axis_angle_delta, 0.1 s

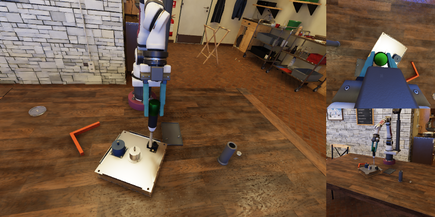R 413 -1 1035, 35 0 -94, 0 -100 1, 34. Camera 755 -66 1329, -75 20 -62, 17 98 11

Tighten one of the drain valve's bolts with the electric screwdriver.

position: -0.9 1.1 -2.5; rotation: 0.21 0.27 0.94 2.0; gripper: 0.1
